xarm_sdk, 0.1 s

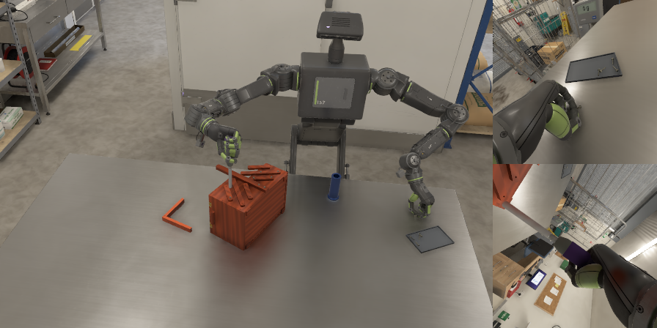R 715 -375 1170, 98 17 -13, -18 98 -10, 0, tips 35 63 103, 20 37 69, 5 36 68, -9 33 63, -22 38 55. L 472 340 755, 25 -16 -96, -66 -75 -4, 0, tips 18 -41 105, 19 -53 107, 7 -45 63, -10 -43 56, -22 -42 51. Base. Camera 1960 -254 2090, -80 -5 -60, -7 100 1
right.set_servo_cartesian([714.9, -375.2, 1170.4, -142.6, 80.7, -132.6])
right.set_gripper_position(0)
right.move_thumb(35.2, 63.4, 103.2)
right.move_index(19.7, 36.9, 69.0)
right.move_middle(5.1, 35.6, 68.5)
right.move_ring(-9.2, 32.6, 63.5)
right.move_little(-21.8, 37.7, 54.8)
left.set_servo_cartesian([471.7, 340.1, 754.7, -177.4, -16.9, -42.0])
left.set_gripper_position(0)
left.move_thumb(17.8, -40.7, 104.8)
left.move_index(19.1, -53.4, 106.6)
left.move_middle(6.8, -44.7, 62.7)
left.move_ring(-9.9, -43.0, 55.8)
left.move_little(-21.7, -41.5, 51.2)
base.move(0.0, 0.0, 0.0)

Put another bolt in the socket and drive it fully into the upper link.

right.set_servo_cartesian([708.6, -356.9, 1170.2, -146.0, 80.6, -135.2])
right.move_thumb(34.2, 65.6, 102.0)
right.move_index(20.8, 43.9, 57.0)
right.move_middle(5.0, 43.7, 58.6)
right.move_ring(-9.3, 42.6, 52.5)
right.move_little(-21.7, 37.7, 54.9)
left.set_servo_cartesian([471.8, 340.4, 756.8, -177.4, -16.9, -42.0])
left.move_thumb(19.8, -51.6, 98.6)
left.move_index(21.4, -43.8, 100.9)
left.move_middle(6.8, -44.7, 62.6)
left.move_ring(-10.0, -43.3, 55.6)
left.move_little(-21.4, -41.5, 51.2)
